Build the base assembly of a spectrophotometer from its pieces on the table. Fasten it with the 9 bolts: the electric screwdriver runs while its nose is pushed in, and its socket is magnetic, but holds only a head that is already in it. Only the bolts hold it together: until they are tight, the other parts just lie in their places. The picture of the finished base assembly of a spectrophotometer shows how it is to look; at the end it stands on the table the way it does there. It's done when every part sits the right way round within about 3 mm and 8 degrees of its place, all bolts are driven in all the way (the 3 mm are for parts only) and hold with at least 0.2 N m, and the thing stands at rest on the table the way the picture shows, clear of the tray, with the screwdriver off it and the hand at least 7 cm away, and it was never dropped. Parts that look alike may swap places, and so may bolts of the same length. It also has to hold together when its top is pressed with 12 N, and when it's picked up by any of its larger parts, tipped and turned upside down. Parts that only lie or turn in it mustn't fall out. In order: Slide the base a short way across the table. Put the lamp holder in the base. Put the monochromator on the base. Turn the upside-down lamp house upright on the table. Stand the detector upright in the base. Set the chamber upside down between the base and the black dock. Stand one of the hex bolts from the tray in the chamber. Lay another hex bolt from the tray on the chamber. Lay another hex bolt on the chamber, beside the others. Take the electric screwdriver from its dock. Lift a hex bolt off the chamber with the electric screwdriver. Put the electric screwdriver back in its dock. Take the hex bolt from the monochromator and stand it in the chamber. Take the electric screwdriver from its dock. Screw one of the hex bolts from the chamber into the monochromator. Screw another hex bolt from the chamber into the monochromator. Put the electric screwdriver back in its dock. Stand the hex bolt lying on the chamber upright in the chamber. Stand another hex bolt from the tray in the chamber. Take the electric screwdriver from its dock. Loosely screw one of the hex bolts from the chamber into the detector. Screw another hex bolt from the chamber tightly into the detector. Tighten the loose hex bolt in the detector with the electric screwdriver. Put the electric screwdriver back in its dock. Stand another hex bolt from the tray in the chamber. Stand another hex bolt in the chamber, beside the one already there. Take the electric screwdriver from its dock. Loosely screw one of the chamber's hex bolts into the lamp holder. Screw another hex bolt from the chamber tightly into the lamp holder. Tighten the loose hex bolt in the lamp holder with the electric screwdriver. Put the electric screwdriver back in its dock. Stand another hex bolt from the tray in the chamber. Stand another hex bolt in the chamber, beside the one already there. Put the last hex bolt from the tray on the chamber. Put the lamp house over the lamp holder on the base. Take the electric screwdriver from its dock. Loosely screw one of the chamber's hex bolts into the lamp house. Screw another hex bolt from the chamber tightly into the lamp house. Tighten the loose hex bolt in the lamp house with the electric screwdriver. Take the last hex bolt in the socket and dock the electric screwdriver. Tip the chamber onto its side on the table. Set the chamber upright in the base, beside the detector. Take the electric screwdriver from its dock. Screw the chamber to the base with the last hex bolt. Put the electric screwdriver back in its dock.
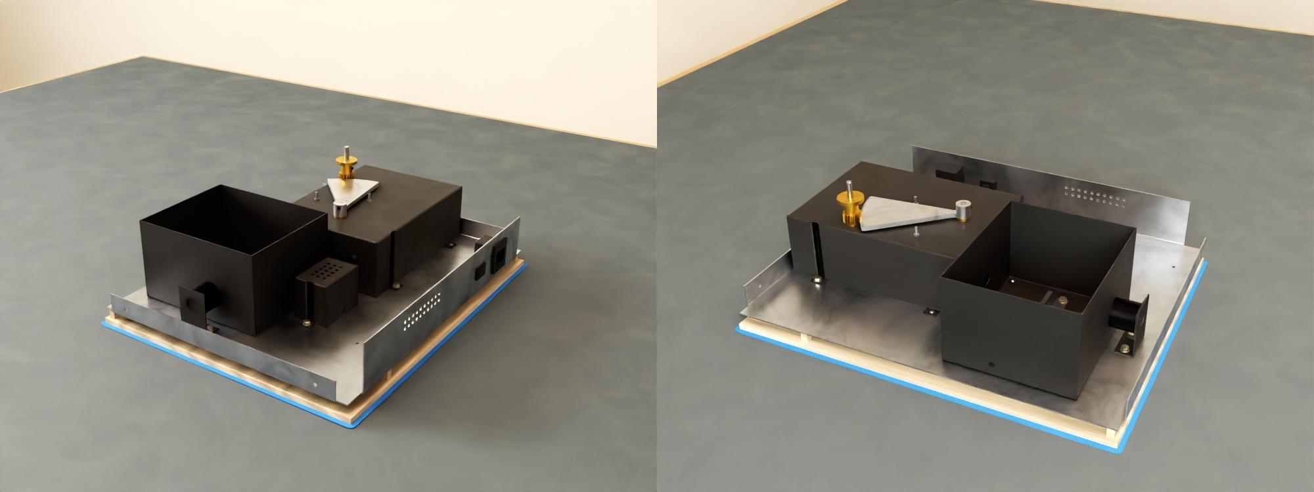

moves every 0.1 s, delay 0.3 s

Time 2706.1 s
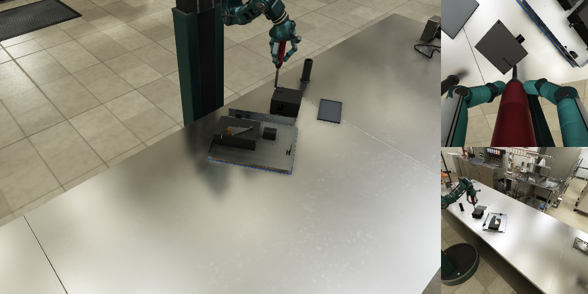C544 R558675557500600500400500502028t500478651i520511651m481511651e514650608

Rt499526486i479478484m527475478
Rt499526486i479478484m527475478
Rt499526486i479478484m528475478
Rt499526486i479478484m528475478
Rt499526486i479478484m528475478
Rt499526486i479478484m528475478
Rt499526486i479478484m528475478
Rt499526486i479478484m528475478
Rt499526486i479478484m528475478
Rt499526486i479478484m528475478
Rt499526486i479478484m528475478
Rt499526486i479478484m528475478
Rt499526486i479478484m528475478
Rt499526486i479478484m528475478
Rt499526486i479478484m528475478
Rt499526486i479478484m528475478
Rt499526486i479478484m528475478
Rt499526486i479478484m528475478
Rt499526486i479478484m528475478
Rt499526486i479478484m528475478
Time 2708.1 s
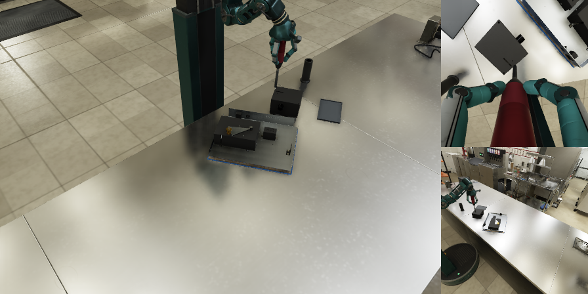C544 R558675557500600500400500502028t500478651i520511651m481511651e514650608

Rt499526486i479478484m528475478
Rt499526486i479478484m528475478
Rt499526486i479478484m528475478
Rt499526486i479478484m528475478
Rt499526486i479478484m528475478
Rt499526486i479478484m528475478
Rt499526486i479478484m528475478
Rt499526486i479478484m528475478
Rt499526486i479478484m528475478
Rt499526486i479478484m528475478
Rt499526486i479478484m528475478
Rt499526486i479478484m528475478
Rt499526486i479478484m528475478
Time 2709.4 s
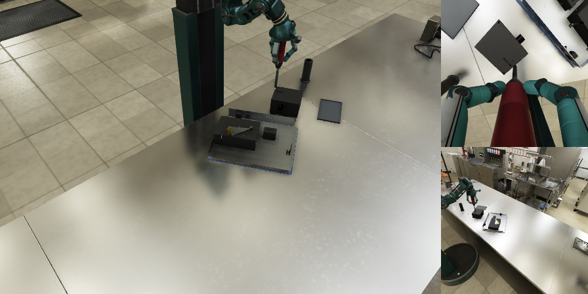C544 R558675557500600500400500502028t500478651i520511651m481511651e514650608

Rt499526486i479478484m528475478
Rt499526486i479478484m528475478
Rt499526486i479478484m528475478
Rt499526486i479478484m528475478
Rt499526486i479478484m528475478
Rt499526486i479478484m528475478
Rt499526486i479478484m528475478
Rt499526486i479478484m528475478
Rt499526486i479478484m528475478
Rt499526486i479478484m528475478
R504498505500498500500t499526486i479478484m528475478
R510496512500494500500t499526486i479478484m528475478
R518494521500490500500t499526486i479478484m528475478
R525493529500487500500t499526486i479478484m528475478
R529492535500485500500t499526486i479478484m528475478
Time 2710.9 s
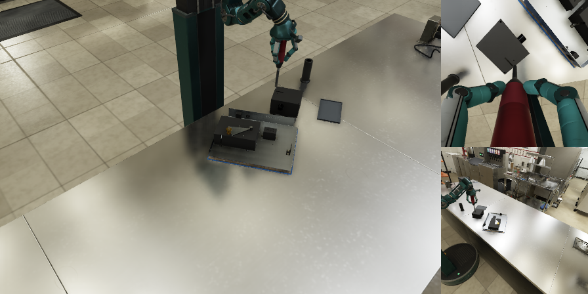C544 R560675559500600500400500498028t500478651i520511651m481511651e514650608

R531491537500483500500t499526486i479478484m528475478
R532490538500482500500t499526486i479478484m528475478
R532489538501482499500t499526486i479478484m528475478
R532490538501483499500t499526486i479478484m528475478
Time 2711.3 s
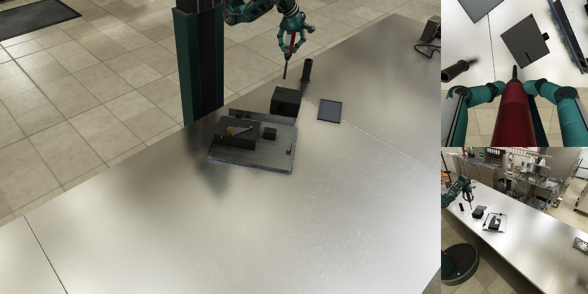C544 R572672573500600499403500477028t500478651i520511651m481511651e517650609

R532490537501483500500t499526486i479478484m528475478
R532490538501482500500t499526486i479478484m528475478
R533490538501482499500t499526486i479478484m528475478
R531491536501483499500t499526486i479478484m528475478
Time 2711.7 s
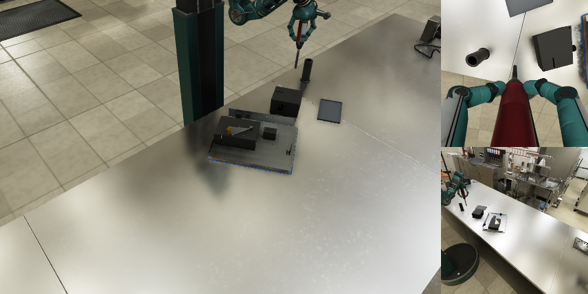C544 R587668589500600499412499452028t500478651i520511651m481511651e525649608

R528491532501485500500t499526486i479478484m528475478
R521496525500489500500t499526486i478478484m528475478
R512504515500493499500t499526486i478478484m528475478
R504507506t499526486i478478484m528475478
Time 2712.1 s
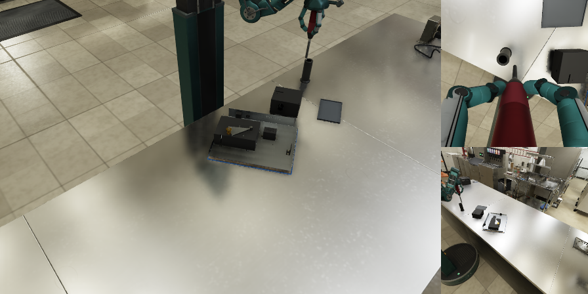C544 R600664604499600500427499432028t500478651i520511651m481511651e537646608

R500504501t499526486i479478484m528475478
Rt499526486i478478484m528475478
Rt499526486i478478484m528475478
R500498500t499526486i478478484m528475478
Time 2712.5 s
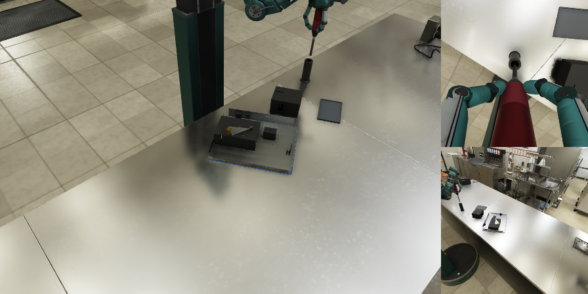C544 R604667608500600500431500427028t500478651i520511651m481511651e538645610

Rt499526486i478478484m528475478
Rt499526486i478478484m528475478
Rt499526486i478478484m528475478
Rt499526486i478478484m528475478
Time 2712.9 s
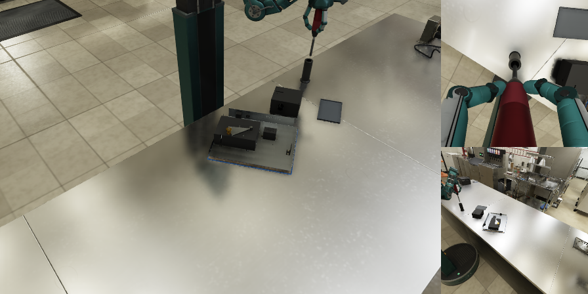C544 R604667608500600500431500427028t500478651i520511651m481511651e538645610

Rt499526486i478478484m528475478
Rt499526486i478478484m528475478
Rt499526486i478478484m528475478
Rt499526486i478478484m528475478
Rt499526486i478478484m528475478
Rt499526486i478478484m528475478
Rt499526486i478478484m528475478
Rt499526486i478478484m528475478
Rt499526486i478478484m528475478
